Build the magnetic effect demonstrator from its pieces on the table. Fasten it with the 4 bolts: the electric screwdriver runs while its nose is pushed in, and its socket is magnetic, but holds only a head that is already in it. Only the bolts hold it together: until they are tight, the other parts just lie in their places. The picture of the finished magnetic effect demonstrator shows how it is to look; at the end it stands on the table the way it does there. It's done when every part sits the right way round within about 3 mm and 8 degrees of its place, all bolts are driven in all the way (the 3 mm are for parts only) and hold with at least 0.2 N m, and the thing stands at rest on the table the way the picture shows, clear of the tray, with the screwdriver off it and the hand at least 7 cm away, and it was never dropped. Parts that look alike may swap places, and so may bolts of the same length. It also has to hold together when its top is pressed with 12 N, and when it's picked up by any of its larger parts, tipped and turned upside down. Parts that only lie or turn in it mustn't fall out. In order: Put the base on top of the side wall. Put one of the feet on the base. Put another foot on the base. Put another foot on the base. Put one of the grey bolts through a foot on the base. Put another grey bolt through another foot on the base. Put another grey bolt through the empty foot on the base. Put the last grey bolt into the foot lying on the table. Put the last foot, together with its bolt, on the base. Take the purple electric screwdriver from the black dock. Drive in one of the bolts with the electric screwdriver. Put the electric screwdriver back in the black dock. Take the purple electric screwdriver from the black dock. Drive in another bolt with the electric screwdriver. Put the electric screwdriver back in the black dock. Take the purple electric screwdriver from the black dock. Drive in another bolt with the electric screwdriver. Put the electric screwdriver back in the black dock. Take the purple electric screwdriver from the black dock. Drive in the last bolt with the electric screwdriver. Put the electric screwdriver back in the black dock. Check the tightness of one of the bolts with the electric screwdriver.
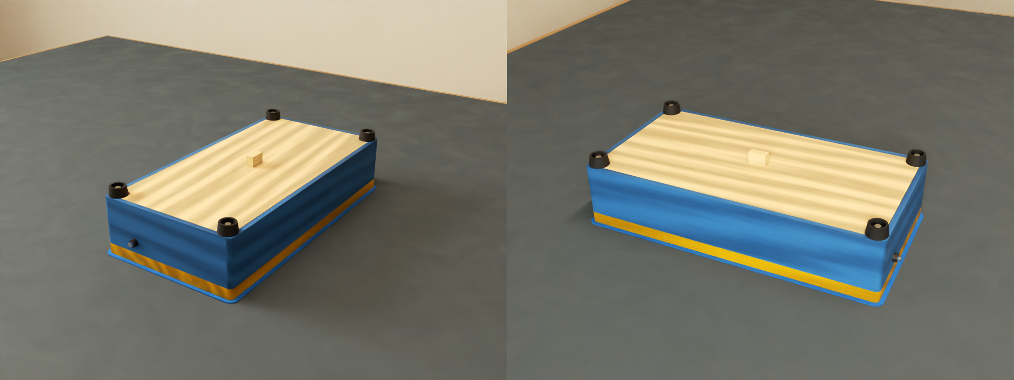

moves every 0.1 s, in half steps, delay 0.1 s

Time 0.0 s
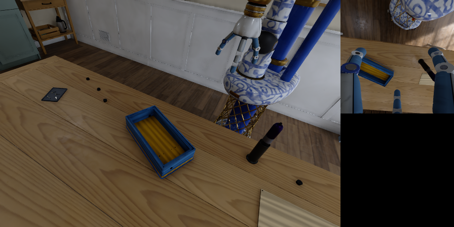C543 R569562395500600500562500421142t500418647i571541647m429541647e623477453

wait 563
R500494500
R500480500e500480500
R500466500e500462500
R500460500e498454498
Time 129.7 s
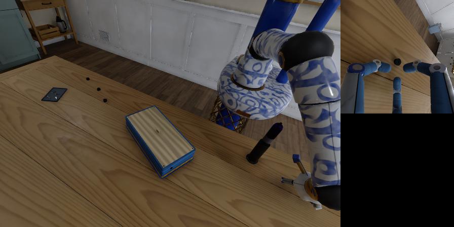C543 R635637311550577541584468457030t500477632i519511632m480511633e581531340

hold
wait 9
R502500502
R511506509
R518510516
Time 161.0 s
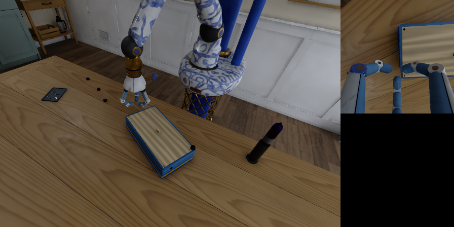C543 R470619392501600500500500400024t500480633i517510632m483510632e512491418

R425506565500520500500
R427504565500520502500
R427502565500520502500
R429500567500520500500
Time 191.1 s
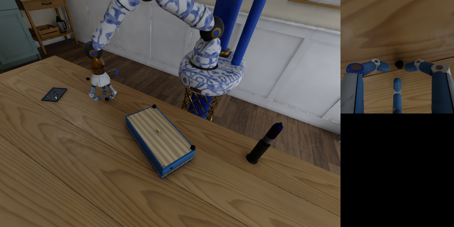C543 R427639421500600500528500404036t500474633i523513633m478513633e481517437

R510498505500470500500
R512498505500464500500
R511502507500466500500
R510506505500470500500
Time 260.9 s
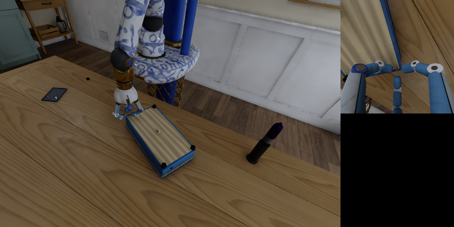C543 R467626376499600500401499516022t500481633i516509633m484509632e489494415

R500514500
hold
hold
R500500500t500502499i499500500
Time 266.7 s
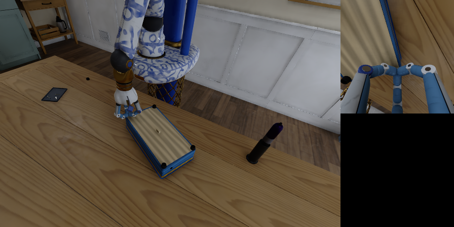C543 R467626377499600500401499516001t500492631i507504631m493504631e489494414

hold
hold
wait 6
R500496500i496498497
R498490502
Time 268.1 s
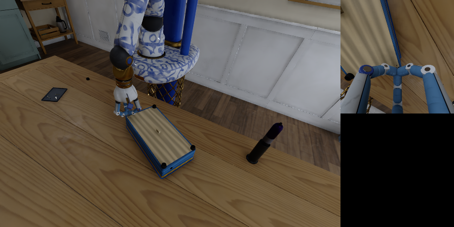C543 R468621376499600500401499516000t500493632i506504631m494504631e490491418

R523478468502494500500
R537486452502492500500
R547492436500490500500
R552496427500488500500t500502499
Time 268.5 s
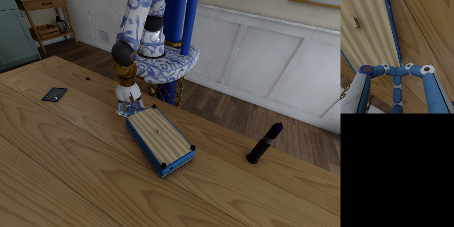C543 R474617368499600501401499510000t500493632i506504631m494504631e495493416

R554498421500488500500i498499498
R559500418498488500500
R561500418498488498500
R561498420498488498500
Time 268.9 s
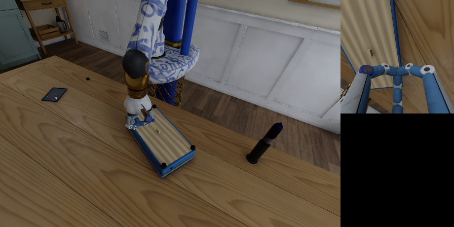C543 R485617351499600501400499502000t500493632i506504631m494504631e501502409

R560500422498488500500
R558502422498488500500
R552504425498488500500
R547506431498488498500
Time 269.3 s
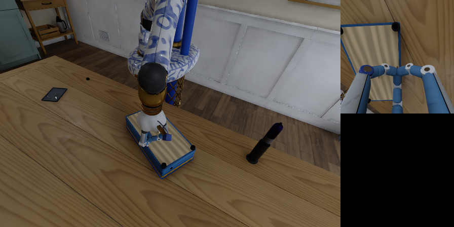C543 R498617334499600501400499493000t500493632i506504631m494504631e504514402

R542510442498490498500
R533514453498494500500
R524516466498496500500i498500499
R516516478498496500500
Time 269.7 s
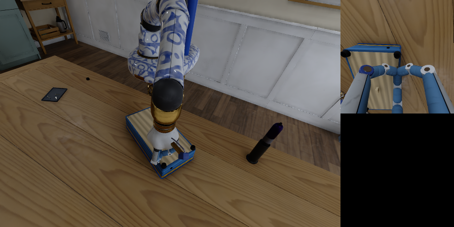C543 R506619322499600501401499487000t500493632i506504631m494504631e505527397

R507512489
R502506496
R500502498498500498500
Rt500502498
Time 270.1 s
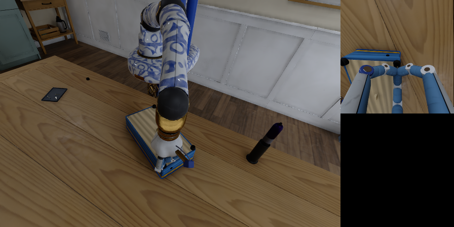C543 R508621320499600500401499485000t500493632i506504631m494504631e505530396

hold
hold
hold
hold
Rm502499499
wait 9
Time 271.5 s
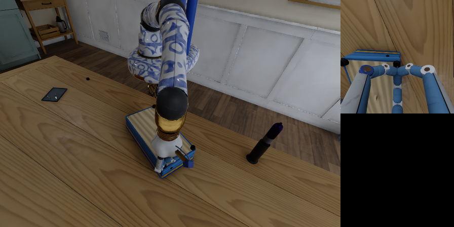C543 R507621320500600500401500485000t500493632i506504631m494504631e505530396

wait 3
Ri498501499
R502504500
R502508498
R502510498
R500508500
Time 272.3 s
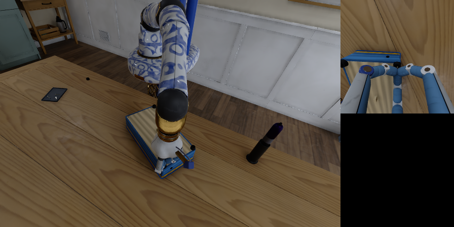C543 R508623320500600500401500485000t500493632i506505631m494504631e505531396

R500504502i498499500
R500504504
R500504504
R500504502t500503497
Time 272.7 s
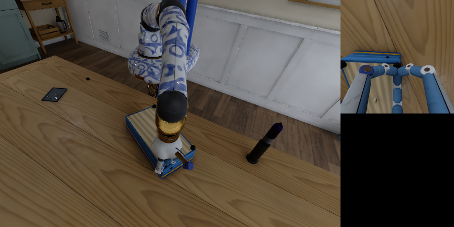C543 R508624320500600500401500485000t500493632i506505632m494504631e505531396

R502504500
R502506500m502500499
R500504502
R498504502
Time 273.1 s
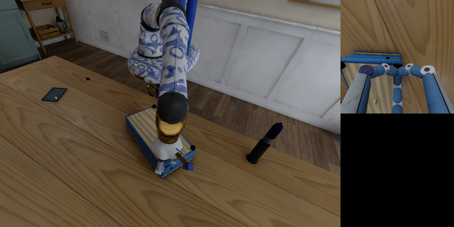C543 R508625320500600500401500485000t500493632i506505632m494504631e505532396

R498506502
R500506500
R500506500
R500504500
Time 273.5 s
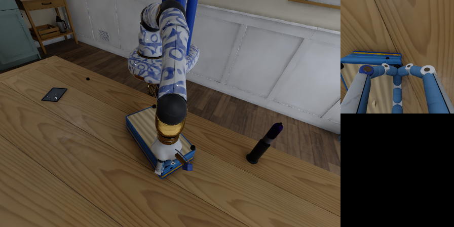C543 R508626320500600500401500485000t500493632i506505631m494504631e505532395

hold
hold
R500502500
hold
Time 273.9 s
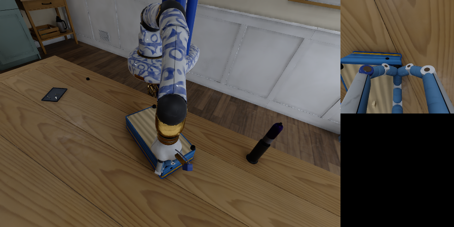C543 R508626320500600500401500485000t500493631i506505631m494504631e505532395

Ri499499500
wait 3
Rt500502498
Rt500501499m501500500
Rt500499500i501500500m499500500
Ri501501500m499501500
Ri500501500m500501500
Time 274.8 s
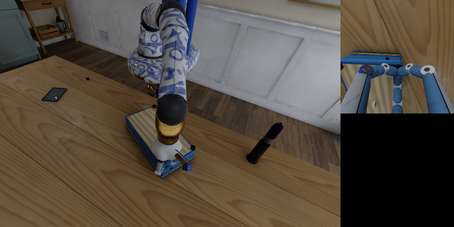C543 R508626320500600500401500485000t500492632i506505631m493504631e505532395

Rt500499500i501501500m499501500
Rt500497500i503502500m497501500
Rt500496500i504502500m497502500
Rt500498500m497501500
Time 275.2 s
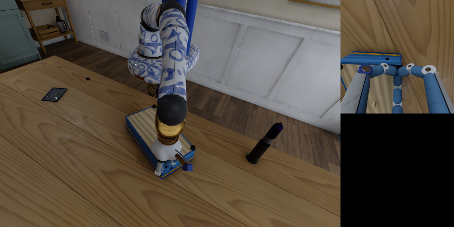C543 R508627320500600500401500485005t500490631i508506631m491506631e505533395

Rt500499500i501500500m499500500
Rt500498500i501501500m499501500
Rt500497501i502500501m498501501
hold
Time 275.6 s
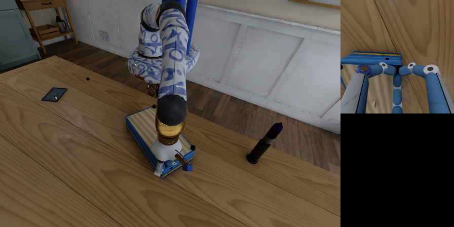C543 R508627320500600500401500485009t500488631i510507631m490507631e505533395

R498494500t500498501i502500501
R498486500t500498501
R500478500i501500501
R500474500
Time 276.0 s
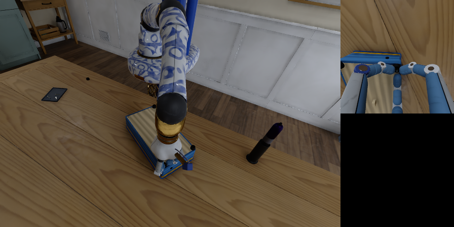C543 R508624320500600500401500485012t500485633i512507632m488507632e505531396

R500478500
R500482500
R500490500
hold
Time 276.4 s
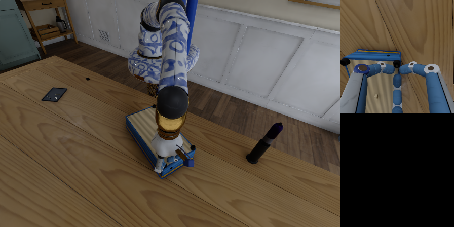C543 R508620320500600500401500485013t500485633i512507633m488507632e505529396

hold
R500500500
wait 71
R498500502500498500500t500501500
R487500511500496500500
R470498521500494500500
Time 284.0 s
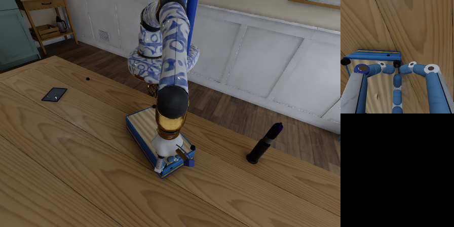C543 R507620320500600500401500484012t500485633i512507633m488507632e505528397

R448498539500488500500e492452517
R430498551500484500500
R417498560502480500500
R411498561502480500500
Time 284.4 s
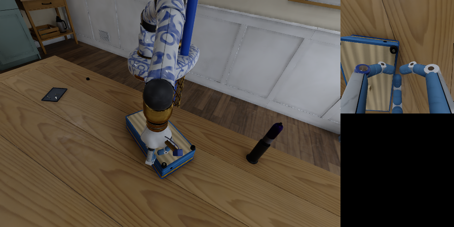C543 R496620329500600499403500475012t500486633i512507633m488507632e501516401

R411498563502480502500
R413496563502478502500
R411496559502478500500
R410498557500480500500
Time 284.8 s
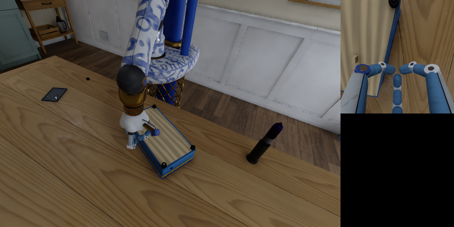C543 R477620343500600500408499460012t500486633i512507633m488507632e491506405

R411500559500480500500
R411502563502480500500
R409502563502480500500
R409502563502480500500
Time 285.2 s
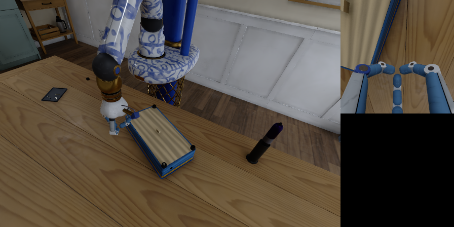C543 R458620356500600499415500447012t500486633i512507633m488507632e478499410

R411500561502480500500
R411500561500480500500
R409502563500480502500
R409502567502478502500
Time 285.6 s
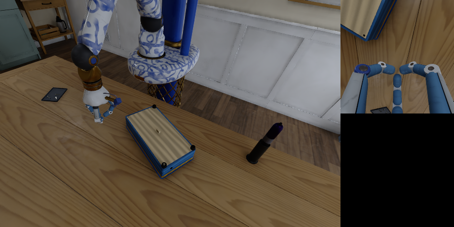C543 R439621369500600499425500434012t500486633i512507633m488507632e466496416

R411502565502480500500
R413502563500480500500
R413502561500480500500
R413500559502480500500
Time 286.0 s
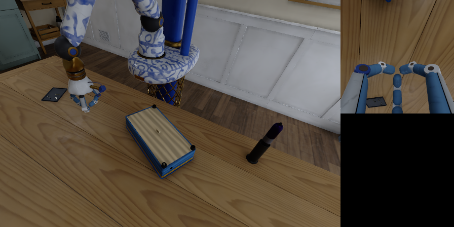C543 R420621383500600499436500423012t500486633i512507633m488507632e453495423

R413500559502480500500
R412502557500478502500
R411500559500480500500
R411500559500480500500
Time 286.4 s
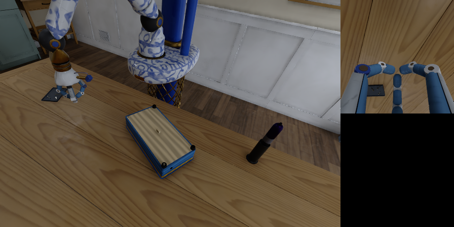C543 R401621396500600500449500414012t500486633i512507633m488507632e441496430

R411500561500480500500
R411500561500480502500
R413502559500480502500
R418506558500478502500
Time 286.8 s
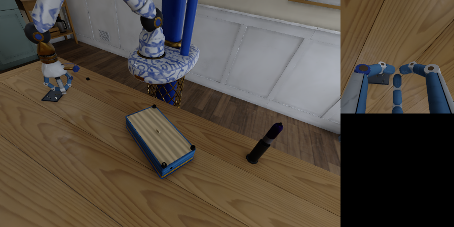C543 R383621409500600500462500408012t500486633i512507633m488507632e430500438

R424522556500478500500
R430536551500480500500
R444546540500484502500
R457548530500486502500
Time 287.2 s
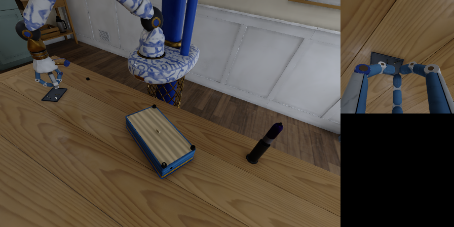C543 R367627421501600500477500403012t500486633i512507633m488507632e419509445

R472538519500490502500
R483526512500494502500
R494512503
hold
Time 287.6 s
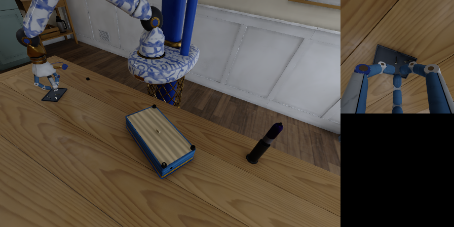C543 R362634424501600500483500401012t500486633i512507633m488507632e415514446

hold
hold
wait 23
R500502500
R500506500
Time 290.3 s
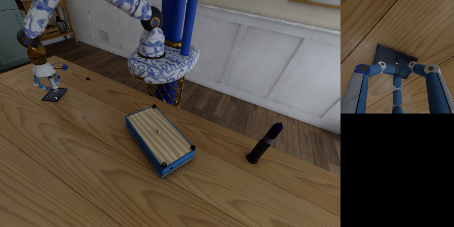C543 R362635424500600500483500401012t500486633i512507633m488507632e415514446

R500510500
R500512502500498500500
R500512502
R500512500
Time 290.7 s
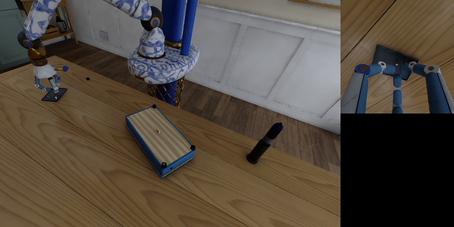C543 R361637424500600500484500401012t500486633i512507633m488507632e414516446

R500512500
R500510500
R500510502
R500510502
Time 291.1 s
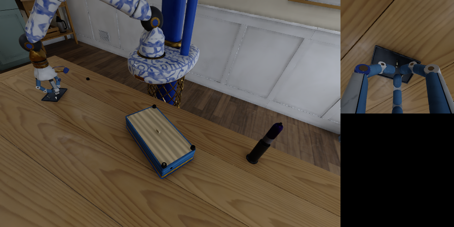C543 R361639424500600500484500401012t500486633i512507633m488507632e413517446

R500510502500498500500
R498510500
R498510500
R498510500
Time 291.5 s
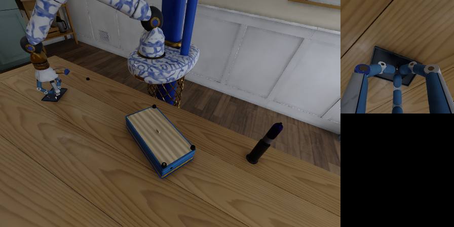C543 R361641425501600500485500401012t500486633i512507633m488507632e413519446

R500510500
R500508500
R500508498
R500506498
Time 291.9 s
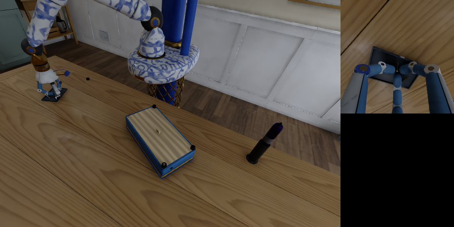C543 R361643424500600500485500401012t500486633i512507633m488507632e412521446

R502504500
R502502500
R500504500
R500506500
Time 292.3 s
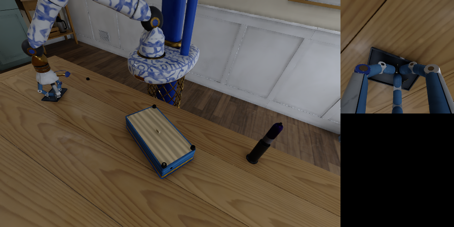C543 R361644424500600500485500401012t500486632i512507632m488507632e412521445

R500500500
hold
Rt500499501
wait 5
Ri501500501
hold
hold
R500504502t500501501i499499501m501499501
Rt500502499i498499499m502499499
Rt500504497i494497496m505497496
R500504500t500506497i492495495m507495495
